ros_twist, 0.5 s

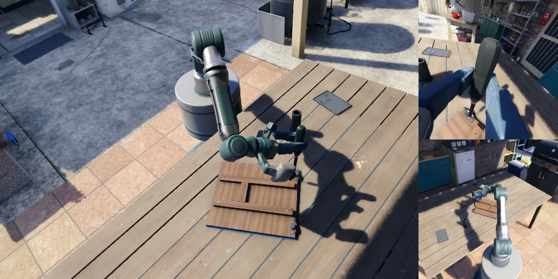R 690 -179 966, 46 82 -35, 87 -49 0, 29. Base. Camera 1053 -800 1770, -57 40 -72, 69 71 -15

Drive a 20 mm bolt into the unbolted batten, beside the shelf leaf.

twist: {linear: {x: 0.020, y: -0.075, z: -0.001}, angular: {x: 0.07, y: -0.05, z: -0.12}}
gripper: {position: 0.000}
cmd_vel: {linear: {x: 0.000, y: 0.000}, angular: {z: 0.000}}
